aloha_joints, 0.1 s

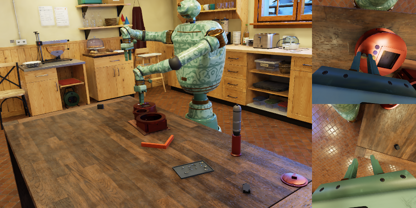R joints 102 80 -83 118 141 -125 144, 381 -390 331, 0 0 -100, 87 49 0, 38. L joints 71 -15 -93 52 95 -94 89, 448 -114 63, 1 2 -100, 17 99 2, 20. Torso joints 352. Base. Camera 1395 1564 615, -51 -81 -29, -83 55 -6
[1.234, -0.257, -1.628, 0.909, 1.660, -1.643, 1.549, 0.18, 1.778, 1.393, -1.448, 2.057, 2.459, -2.187, 2.505, 0.34, 0.352, 0.000, 0.000, 0.000]

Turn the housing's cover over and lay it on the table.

[1.236, -0.256, -1.628, 0.912, 1.662, -1.645, 1.552, 0.27, 1.776, 1.394, -1.448, 2.056, 2.456, -2.185, 2.501, 0.34, 0.352, 0.000, 0.000, 0.000]
